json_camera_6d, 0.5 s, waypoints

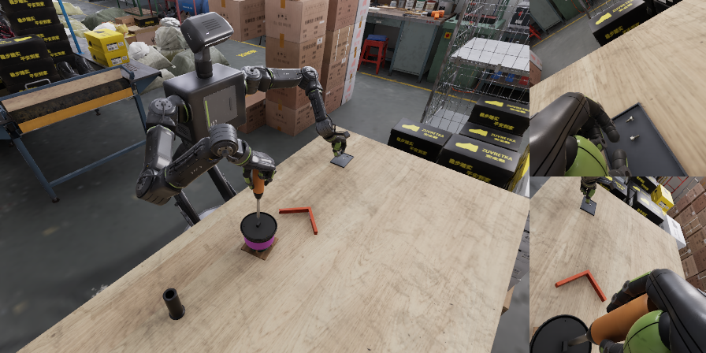R -18 18 884, 1 77 64, 84 -35 42, 28, tips 15 23 124, 24 66 125, 6 67 125, -10 43 56, -21 41 51. L 382 -106 1474, 16 84 52, -66 48 -58, 2, tips 18 -34 106, 18 -59 108, 7 -44 74, -10 -40 66, -21 -39 59. Base. Camera 884, -1 -77 -64
{"right": {"position": [-0.018, 0.018, 0.884], "rotation": [-0.543, -0.532, 0.650, 0.840, -0.349, 0.415], "gripper": 0.028, "thumb": [0.015, 0.023, 0.124], "index": [0.024, 0.066, 0.125], "middle": [0.006, 0.067, 0.125], "ring": [-0.010, 0.043, 0.056], "little": [-0.021, 0.041, 0.051]}, "left": {"position": [0.382, -0.106, 1.474], "rotation": [0.737, 0.251, -0.628, -0.657, 0.484, -0.577], "gripper": 0.002, "thumb": [0.018, -0.034, 0.106], "index": [0.018, -0.059, 0.108], "middle": [0.007, -0.044, 0.074], "ring": [-0.010, -0.040, 0.066], "little": [-0.021, -0.039, 0.059]}, "base": [0.000, 0.000, 0.000]}

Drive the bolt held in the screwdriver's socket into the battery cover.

{"right": {"position": [-0.018, 0.018, 0.884], "rotation": [-0.543, -0.532, 0.650, 0.840, -0.349, 0.415], "gripper": 0.013, "thumb": [0.017, 0.045, 0.118], "index": [0.023, 0.057, 0.123], "middle": [0.005, 0.057, 0.121], "ring": [-0.010, 0.043, 0.056], "little": [-0.021, 0.041, 0.052]}, "left": {"position": [0.389, -0.110, 1.484], "rotation": [0.771, 0.215, -0.599, -0.612, 0.508, -0.606], "gripper": 0.002, "thumb": [0.018, -0.034, 0.106], "index": [0.018, -0.059, 0.108], "middle": [0.007, -0.044, 0.074], "ring": [-0.010, -0.040, 0.066], "little": [-0.021, -0.039, 0.059]}, "base": [0.000, 0.000, 0.000]}
